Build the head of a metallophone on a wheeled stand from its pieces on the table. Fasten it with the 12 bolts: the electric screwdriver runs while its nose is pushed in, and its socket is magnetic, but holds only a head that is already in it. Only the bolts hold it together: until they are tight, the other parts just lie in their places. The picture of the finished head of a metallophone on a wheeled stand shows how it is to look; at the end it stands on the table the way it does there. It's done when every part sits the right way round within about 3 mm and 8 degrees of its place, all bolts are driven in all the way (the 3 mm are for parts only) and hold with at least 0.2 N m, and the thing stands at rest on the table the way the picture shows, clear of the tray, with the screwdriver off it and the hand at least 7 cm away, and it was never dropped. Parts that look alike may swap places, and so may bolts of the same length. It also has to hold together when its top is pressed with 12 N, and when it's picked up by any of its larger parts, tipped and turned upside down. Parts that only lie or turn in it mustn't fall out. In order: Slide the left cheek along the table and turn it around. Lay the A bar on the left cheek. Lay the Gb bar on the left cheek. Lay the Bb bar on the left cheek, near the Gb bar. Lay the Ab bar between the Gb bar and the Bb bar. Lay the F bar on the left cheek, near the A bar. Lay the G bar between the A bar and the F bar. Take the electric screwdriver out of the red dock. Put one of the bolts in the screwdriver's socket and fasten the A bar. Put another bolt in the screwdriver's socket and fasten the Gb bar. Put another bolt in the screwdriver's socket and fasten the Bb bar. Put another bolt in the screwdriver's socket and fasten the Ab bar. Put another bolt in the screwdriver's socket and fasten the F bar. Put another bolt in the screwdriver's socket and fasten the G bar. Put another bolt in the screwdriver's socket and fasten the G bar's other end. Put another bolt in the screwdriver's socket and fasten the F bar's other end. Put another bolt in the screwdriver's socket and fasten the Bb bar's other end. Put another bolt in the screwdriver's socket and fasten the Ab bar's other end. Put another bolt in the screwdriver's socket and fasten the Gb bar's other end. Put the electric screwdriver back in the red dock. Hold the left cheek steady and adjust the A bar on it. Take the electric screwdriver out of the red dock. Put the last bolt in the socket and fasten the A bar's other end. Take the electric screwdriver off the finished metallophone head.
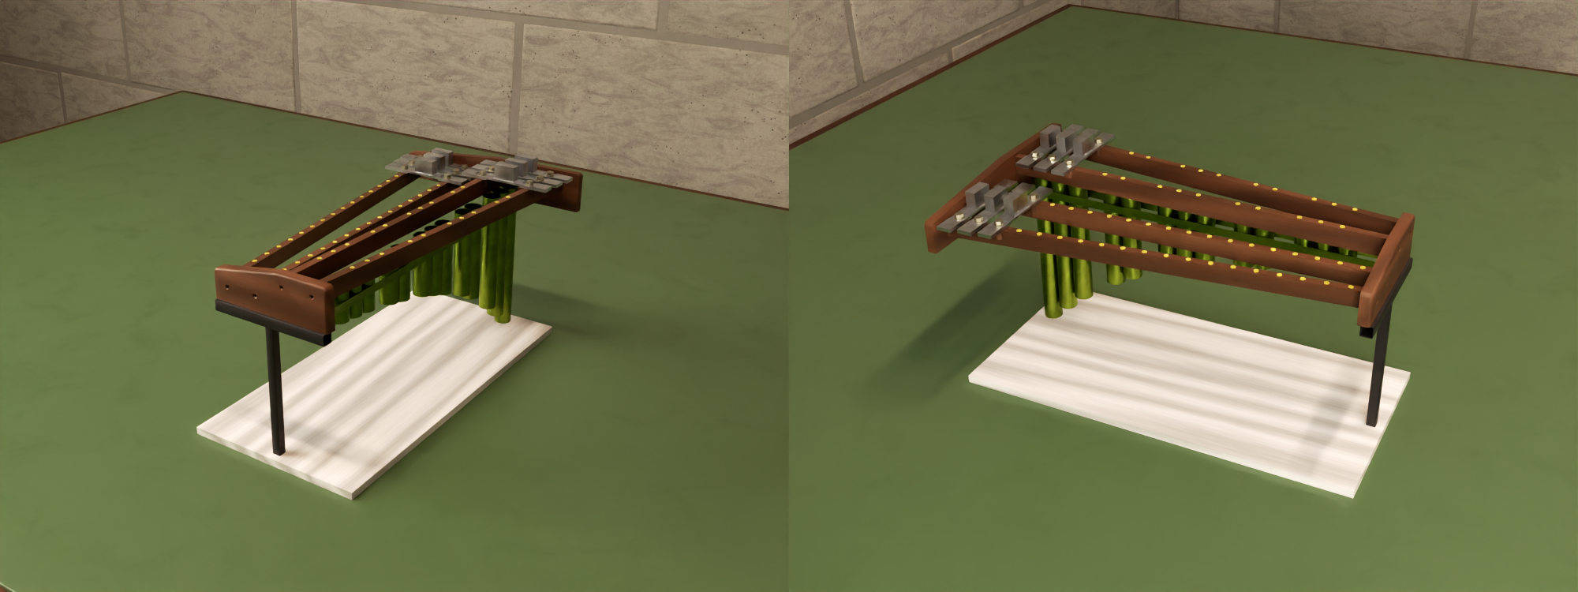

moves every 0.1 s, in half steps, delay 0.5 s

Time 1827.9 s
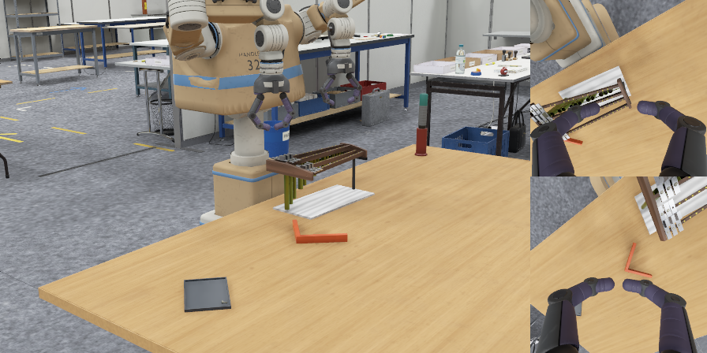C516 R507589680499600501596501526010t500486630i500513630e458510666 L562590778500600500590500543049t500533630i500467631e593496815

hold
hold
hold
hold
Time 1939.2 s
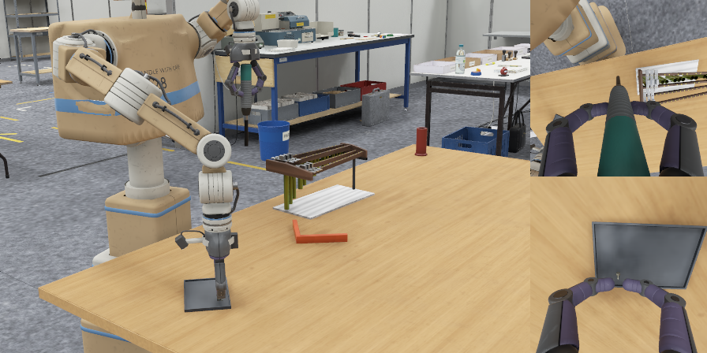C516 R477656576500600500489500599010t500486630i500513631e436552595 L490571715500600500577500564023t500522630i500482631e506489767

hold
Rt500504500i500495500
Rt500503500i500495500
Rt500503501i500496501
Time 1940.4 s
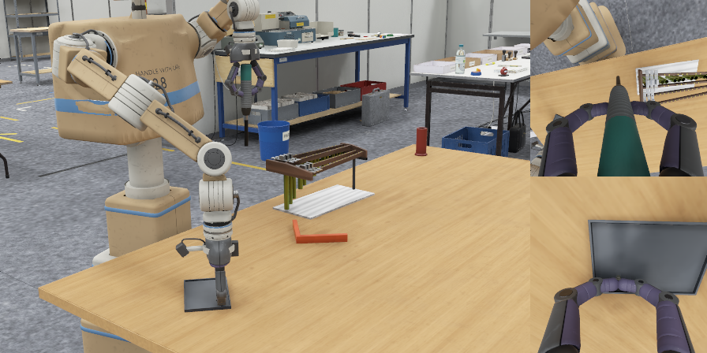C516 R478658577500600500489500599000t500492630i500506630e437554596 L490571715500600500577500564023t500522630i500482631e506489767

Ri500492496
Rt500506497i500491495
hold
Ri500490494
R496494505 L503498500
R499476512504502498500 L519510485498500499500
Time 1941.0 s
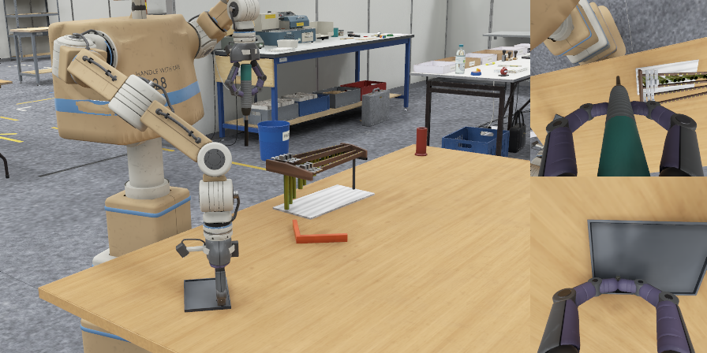C516 R478658577500600500489500599000t500492629i500506630e437554596 L490571715500600500577500564023t500522630i500482631e506489767

R501458518507506498500 L537524468498500496500
R504458534514510498500 L553534455496500495500
R509470547520512498500 L559540450496500495500
R513478555522514497500 L554534456496502495500
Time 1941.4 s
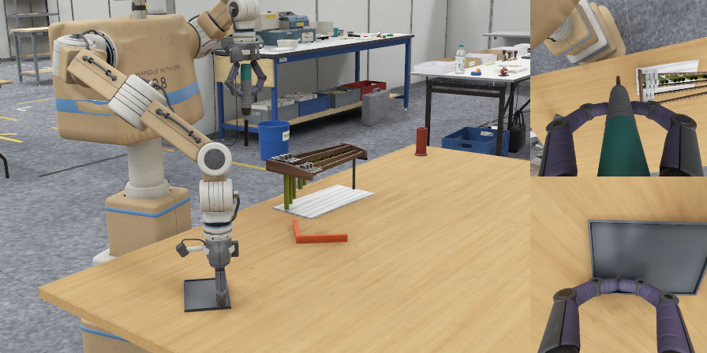C516 R478658577500600500489500599000t500492629i500506630e437554596 L490571715500600500577500564023t500522630i500482631e506489767

R510482556524516498500 L541524466496502495500
R509484557525516497500 L521512483t500487494
R509486557525516497500
R509486557526516500500
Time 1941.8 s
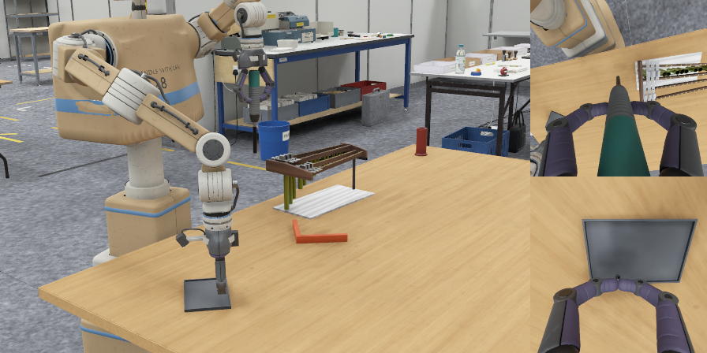C516 R479651583502600509496491600000t500492630i500506630e434549593 L501579706502600499577499564023t500522630i500482631e508494759

R509486557524518501500
R510486556524518501500 L500496503
R510488556526518502500
R510488553526520502500
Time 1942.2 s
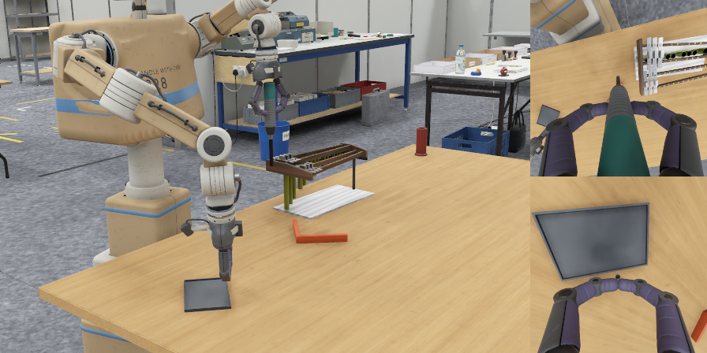C516 R482648595506596526507474596000t500492630i500506630e432550591 L507583701504600498577498564023t500522630i500481631e509497755

R510488556526520502500
R510488556526520505500
R512490557526520505500
R513488558526520505500
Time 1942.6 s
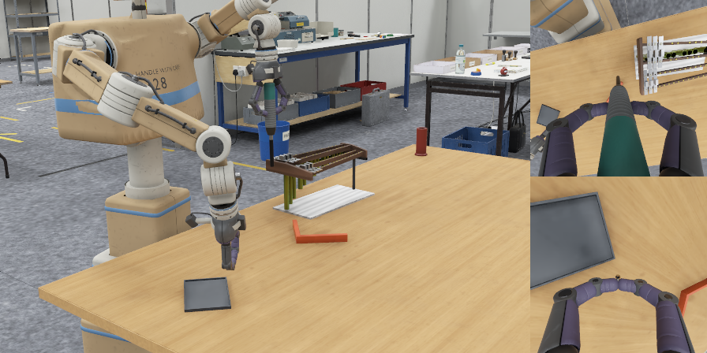C516 R484646605509592539518460590000t500492629i500506630e432553592 L507583701504600497577498564023t500522630i500481631e509497755

R510488559526520505500
R509488557528520506500
R510486556527522508500
R510486556527522508500
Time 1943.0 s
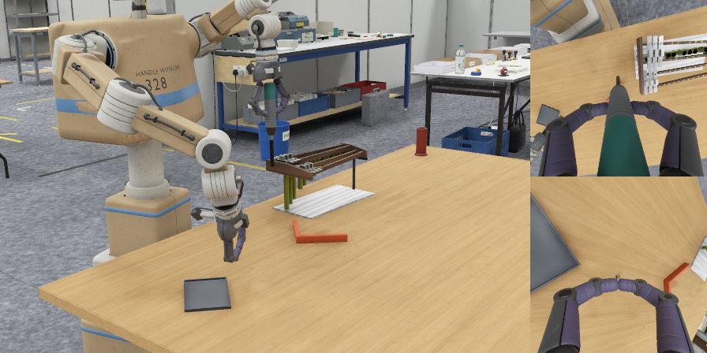C516 R487644616513583554532445577000t500492629i500506630e431557593 L507583701505600498577498564023t500522630i500481631e509497755

R512488557528522509500
R512488560528522509500
R510486559527522511500
R510486556527522511500
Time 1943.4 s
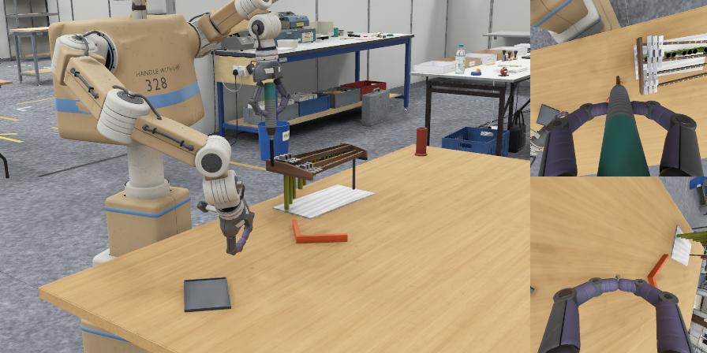C516 R490642630519570568547433557000t500492629i500506630e429562594 L507583701504600497577498564023t500522630i500481631e509497755

R510486556529522512500
R512486557529522512500
R510488559529522512500
R509488560530522513500
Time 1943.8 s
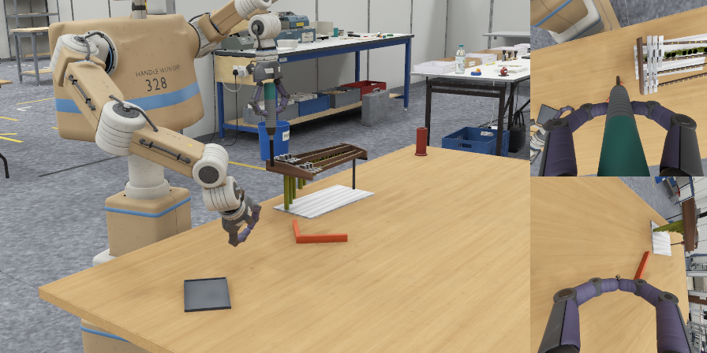C516 R493640640524559577559428537000t500492629i500505630e426569595 L507583701504600497577498564023t500522630i500481631e509497755

R509488560530522513500
R511488561530522513500
R512488560529522515500
R513488558529522515500
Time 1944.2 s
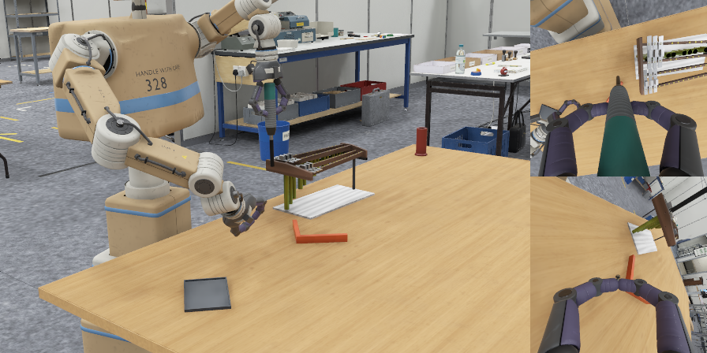C516 R496637654533544583571430509000t500492629i500505630e423577599 L507583701504600497577498564023t500522630i500481631e509497755

R512488557529524515500
R510490559529524515500i500490493
R509490557529522515500
R509490557531522516500
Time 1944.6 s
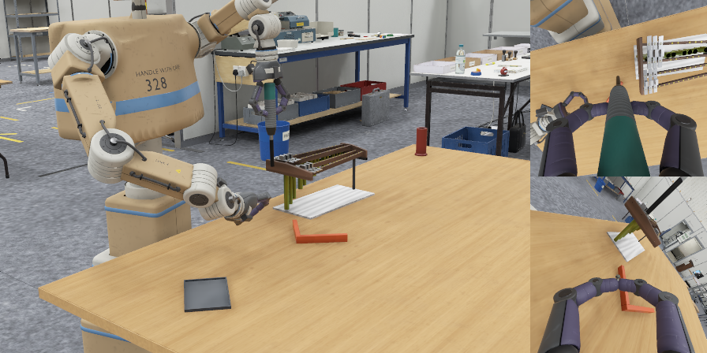C516 R499635666542530585577439483000t500492629i500505630e418586604 L507583701504600497577498564023t500522630i500481631e509497755

R510488559531522516500
R509488557529522515500
R507490559529524515500
R509490560529524515500
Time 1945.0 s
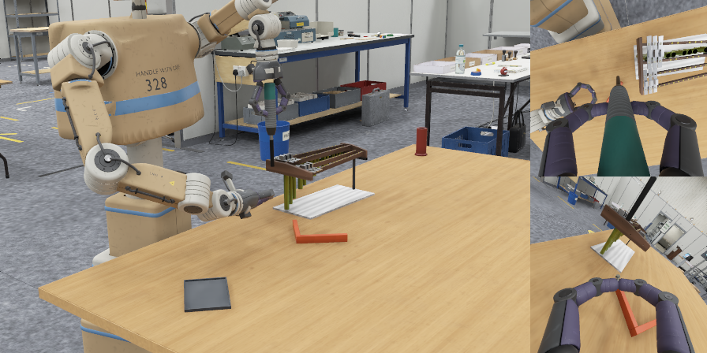C516 R501633676552520583579452462000t500492629i500505630e413595613 L507583701504600497577498564023t500522630i500481631e509497755

R511488561531524516500
R509486560529522515500
R508486552526520512500
R504490534517512508500
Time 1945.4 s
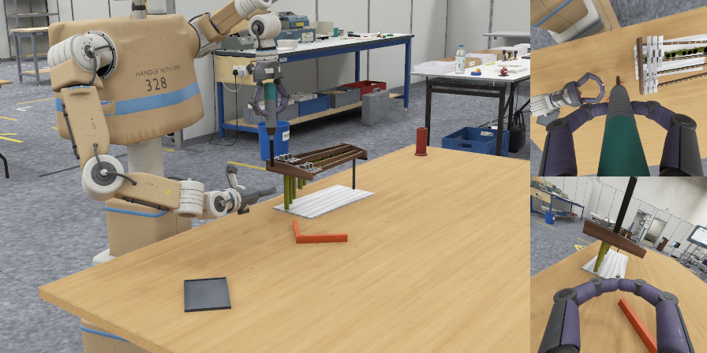C516 R504631689564508576575475439000t500492629i500505630e407603625 L507583701504600497577498564023t500522630i500481631e509497755

hold
hold
hold
hold
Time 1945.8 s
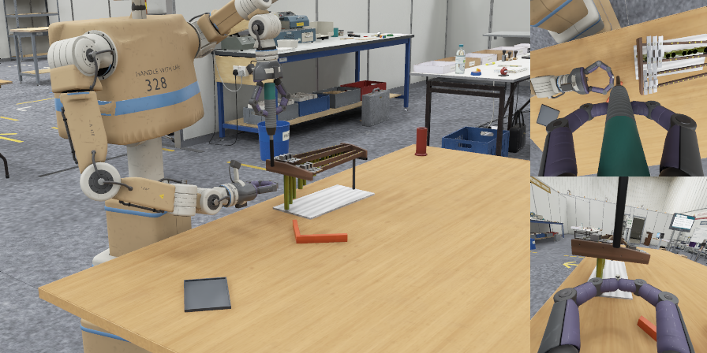C516 R506628700574501567567494426000t500493629i500505630e403608640 L507583701504600497577498564023t500522630i500481631e509497755

hold
hold
hold
hold
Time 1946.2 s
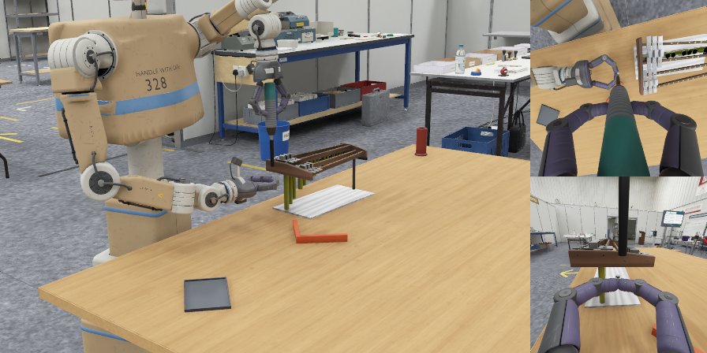C516 R507628703576500564564500424000t500493629i500505630e402608642 L507583701504600497577498564023t500522630i500481631e509497755

hold
hold
hold
hold
hold
Rt500504498
hold
hold
hold
hold
hold
hold
hold
hold
hold
hold
hold
hold
hold
hold
hold
Ri500489492
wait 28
L498502503
L495516506
L494526508
L495526506
L496516505
L498504503
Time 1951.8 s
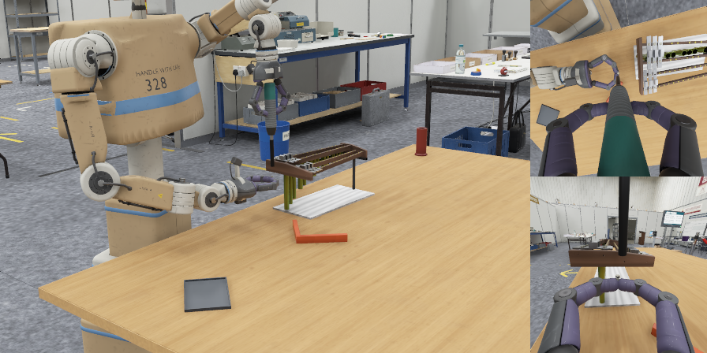C516 R507628703576500564564500424000t500492629i500505630e402608642 L507583701504600497577498564023t500522630i500481631e509497755

hold
L497496500
hold
hold
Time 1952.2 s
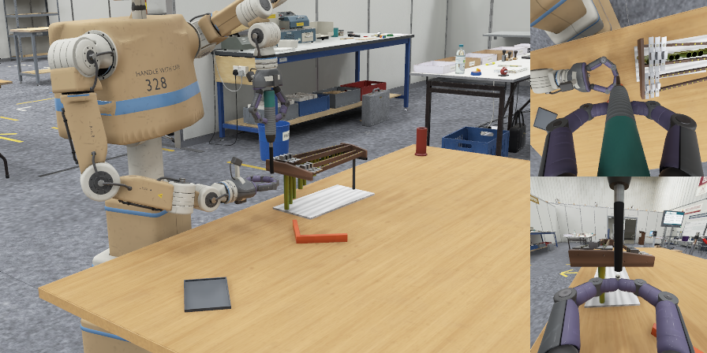C516 R507628703576500564564500424000t500492629i500505630e402608642 L506589702504600497577498564023t500522630i500481631e511501755

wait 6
Ri500489491
hold
hold
hold
hold
hold
L499498502
L497500500
L498502499
L498502499e498498496
L499500502500508500500
Rt500504499 L499496502498524499500
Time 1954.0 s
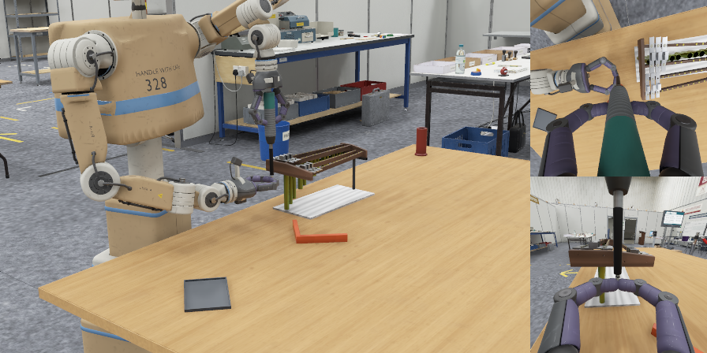C516 R507628703576500564564500424000t500492629i500505630e402608642 L506589702504600497577498564023t500522630i500481631e511501755

L499496502498536499500
L497496500500540500500
Rt500504498 L497496500500540500500
Rt500506496i500492496 L497496500500540500500
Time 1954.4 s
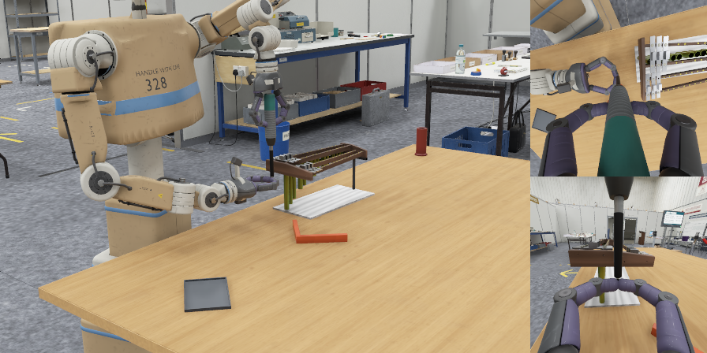C516 R507628702576500564564500424000t500492629i500505630e402608642 L506590702504600497579498562023t500522630i500482631e511501754

L498496503500540500500
L498496503500538500500
Ri500493496 L498496503499540502500
Rt500502499i500496498 L499496502499540502500e495492504
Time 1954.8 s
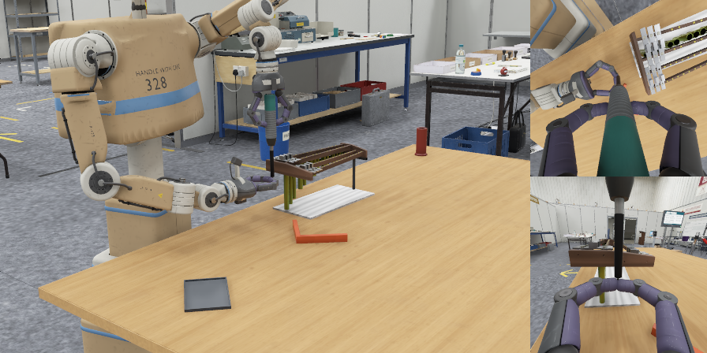C516 R507628703576500564564500424000t500492630i500504629e402608642 L506590702504600496594498535023t500522630i500482631e511500755

L499494502500540500500i500521487
L497494500500540500500
L497496500500540500500
L499496502500540500500
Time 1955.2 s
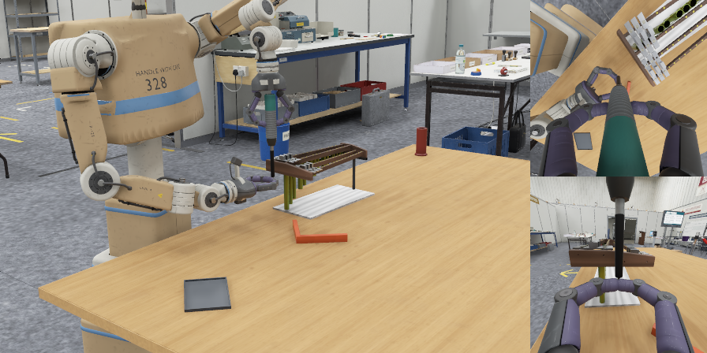C516 R507628703576500565565500424000t500493629i500503629e402608642 L506590702502600495599498510023t500522630i500482631e511500756

L499496502500538500500
L498496499499538502500
Rt500503498 L498496499499540502500
Rt500504498i500495497 L497496500500540500500
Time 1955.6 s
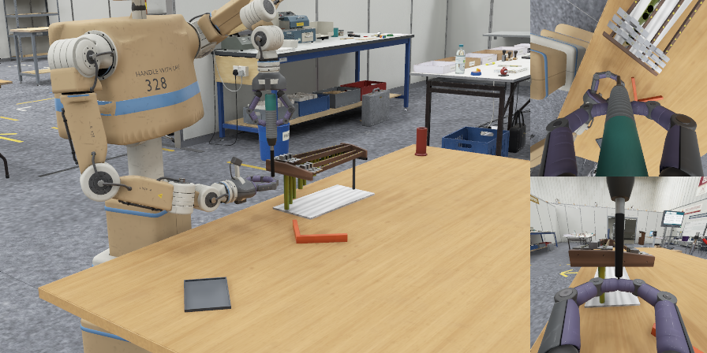C516 R507628703576500564564500424000t500493629i500504630e402608642 L506590702501600495598498480023t500522630i500482631e510498756

Ri500494497 L497496500500532500500
Rt500503498i500495497
Rt500502499i500496498
L497494500500500500500
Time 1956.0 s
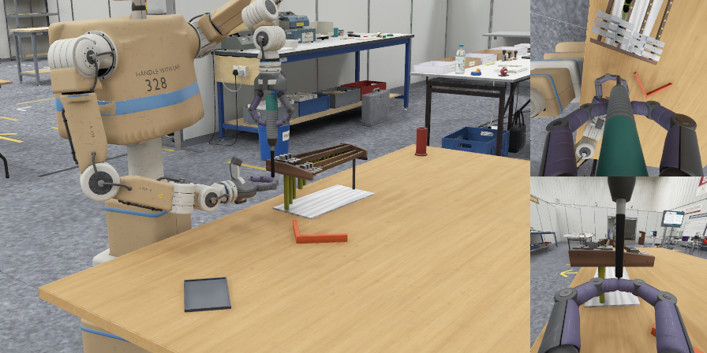C516 R507628703576500564564500424000t500493629i500504630e402608642 L506590702499600495588498453023t500522630i500482631e510498757

Rt500503498i500495497
Ri500496498
Ri500495497
Rt500504498i500494497
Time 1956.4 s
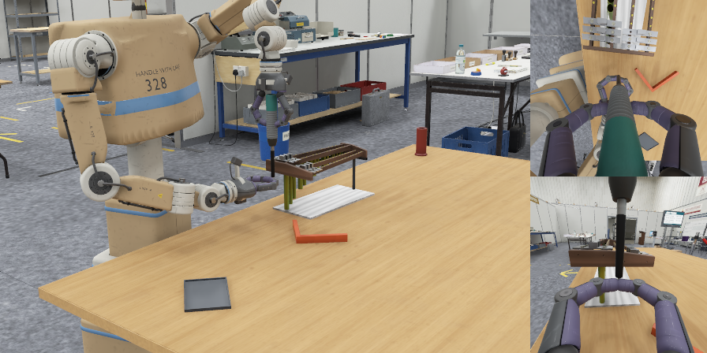C516 R507628703576500564564500424000t500493629i500504630e402608642 L506590702498600495581498441023t500522630i500482631e509497756

Ri500493496
Ri500495497
Rt500503499i500496498 L498498503
L499500502
Rt500501499i500498499 L499500502
Rt500497500i500504500
Rt500494500i500508500
Rt500494500i500509501
hold
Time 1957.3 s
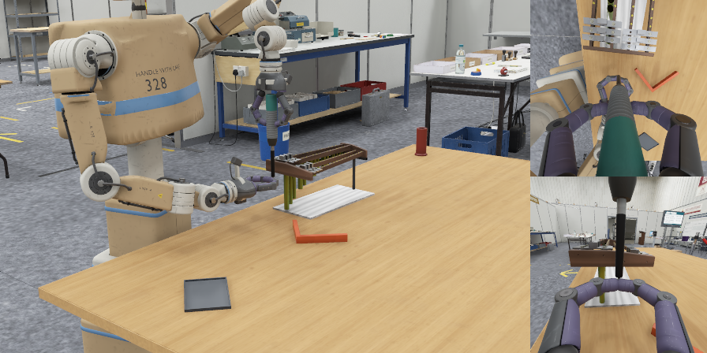C516 R507628703576500564564500424000t500493630i500504630e402608642 L506591702499600495581498441023t500522630i500482631e509497756

hold
hold
hold
hold
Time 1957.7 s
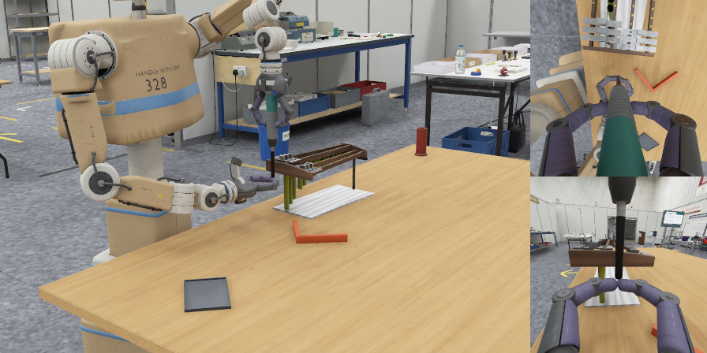C516 R507628703576500564564500424005t500488630i500510630e402608642 L506591702498600495581498441023t500522630i500481631e509498756

hold
L497492500
L497486500
L497482500
L496482502
L496480502
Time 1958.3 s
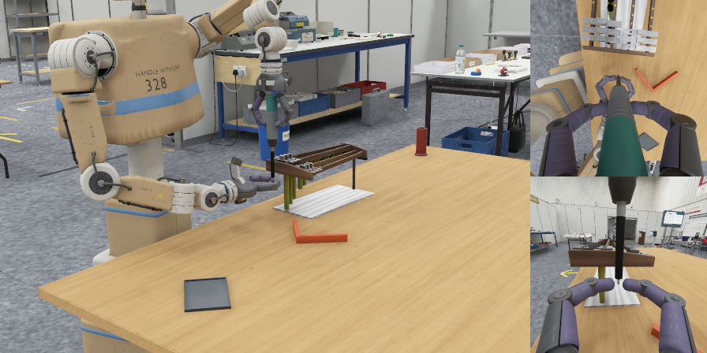C516 R507628703576500564564500424010t500487630i500513631e402608642 L506591702498600495581499441023t500522630i500481631e510498756

L499474502
L499470502
L497468500
L497476500
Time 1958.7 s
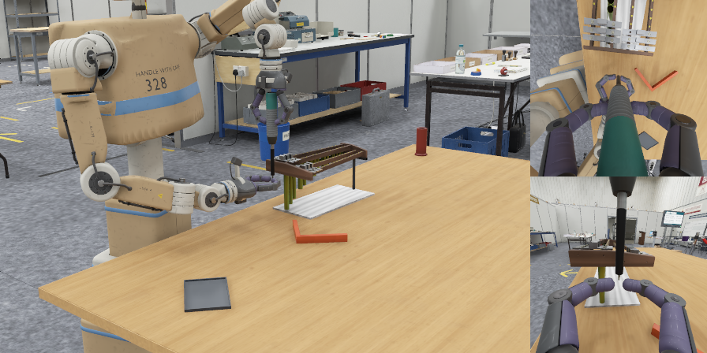C516 R507628703576500564564500424010t500487630i500513631e402608642 L506588702498600495581498441023t500522630i500481631e509496757

hold
hold
hold
hold
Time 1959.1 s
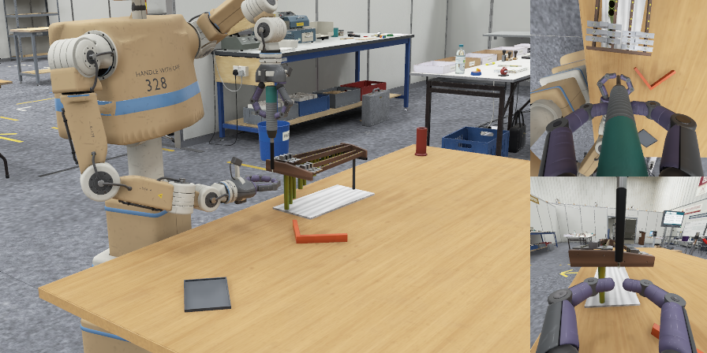C516 R507628703576500564564500424010t500487630i500513631e402608642 L506583702498600495581498441023t500522630i500481631e507494758

L497496500
hold
hold
hold
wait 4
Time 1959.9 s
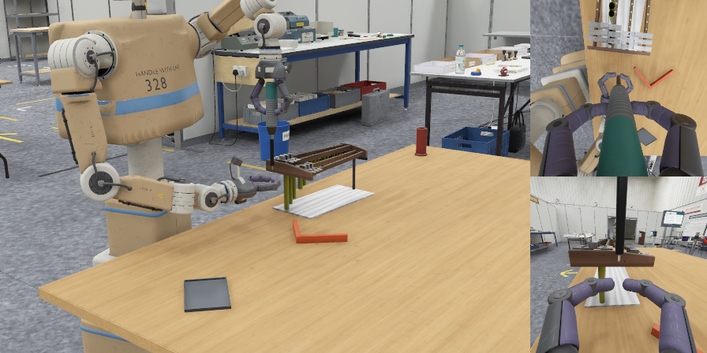C516 R507628703576500564564500424010t500487630i500513631e402608642 L506582702498600495581498441023t500522630i500481631e507493758

hold
hold
hold
hold
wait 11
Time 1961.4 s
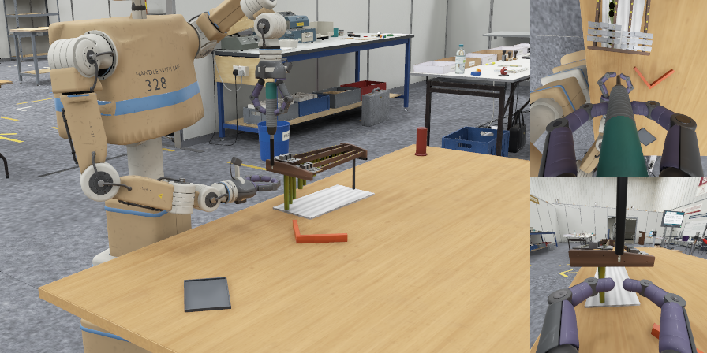C516 R507628703576500564564500424010t500487630i500513631e402608642 L506582702498600495581498441023t500522630i500481631e507493758

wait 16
Lt500487493
hold
hold
hold
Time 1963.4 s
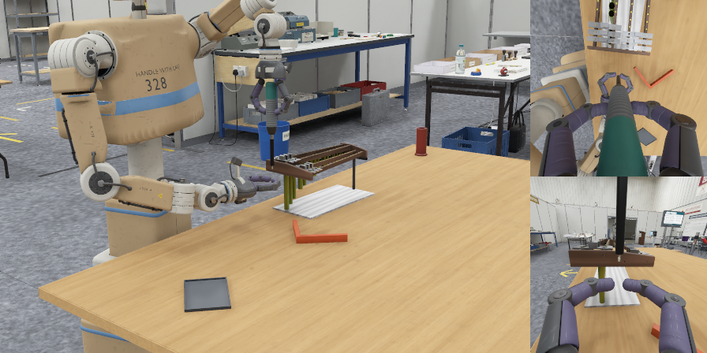C516 R507628703576500564564500424010t500487630i500513631e402608642 L506582702498600495581498441023t500522630i500481631e507493758

hold
hold
hold
hold
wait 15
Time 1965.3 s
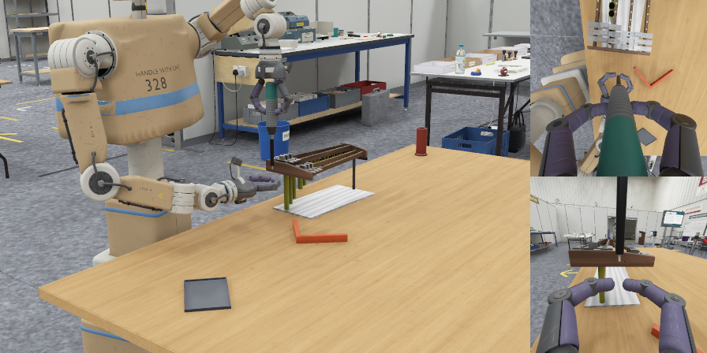C516 R507628703576500564564500424010t500487630i500513631e402608642 L506582702498600495581498441023t500522630i500481631e507493758

hold
hold
hold
hold
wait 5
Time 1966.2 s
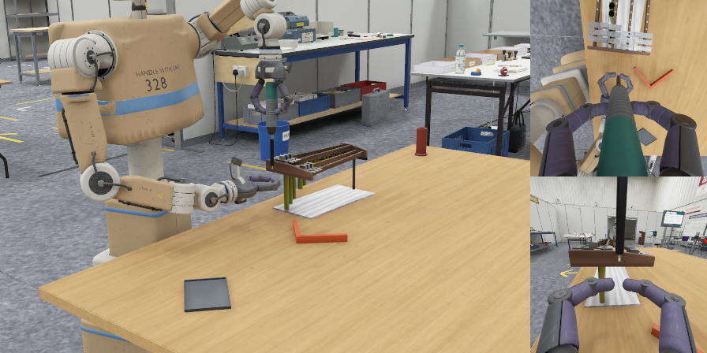C516 R507628703576500564564500424010t500487630i500513631e402608642 L506582702498600495581498441023t500522630i500481631e507493758

hold
hold
hold
hold
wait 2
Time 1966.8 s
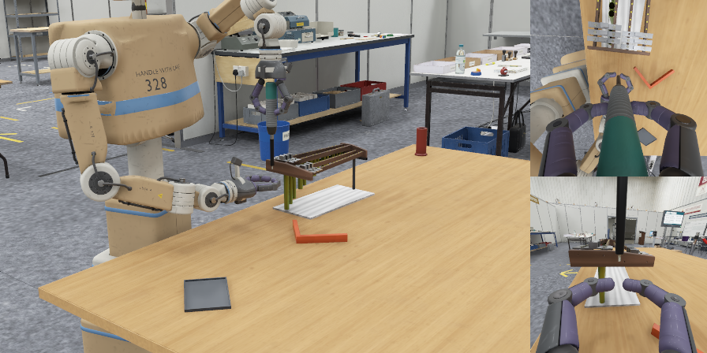C516 R507628703576500564564500424010t500487630i500513631e402608642 L506582702498600495581498441023t500522630i500481631e507493758

hold
hold
hold
hold
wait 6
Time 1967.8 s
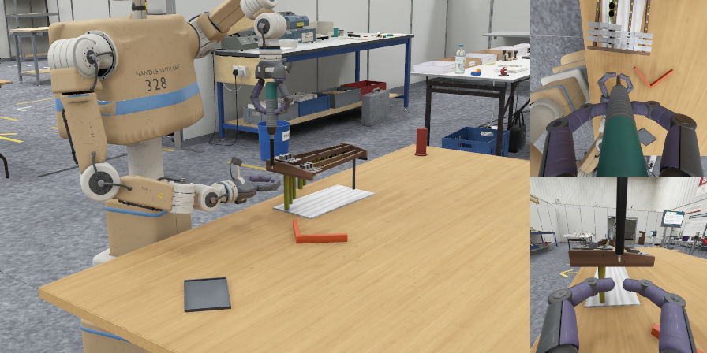C516 R507628703576500564564500424010t500487630i500513631e402608642 L506582702498600495581498441023t500522630i500481631e507493758

hold
Re507496485
Re512494471
Re514492468
R497496500499500502500e513492470
R498478503494504505500 L499480502500486500500
R498454503484508511500e490498480 L500462503501466498500
R499430504479514517500 L515454514501448498500e489480517
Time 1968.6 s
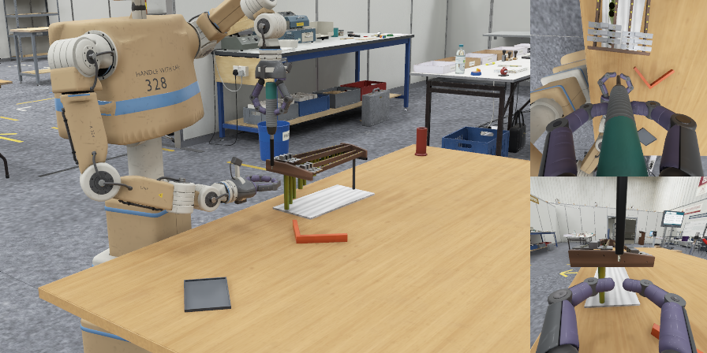C516 R507628703576500564564500424010t500487630i500513631e403608639 L506582702498600495581498441023t500522630i500481631e507493758

R505418504478518521500 L532462527500436500500
R527424511480524522500 L551474542500428500500
R550444521483526525500 L559488548500424500500
R563470526489528527500 L562496551500424500500
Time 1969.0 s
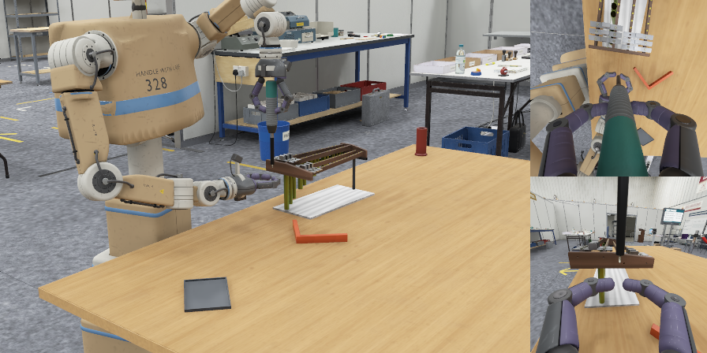C516 R507624703578506562562498422010t500487630i500513631e403607634 L507579702499600495587498451023t500522630i500481631e506492759

R566488526492526527500 L560500549498422499500
R548510520496520522500e556482556 L551506542498428499500e514514531
R523526510497514513500e534486521 L538514532498438499500
R504522501498508506500 L521524516498452499500
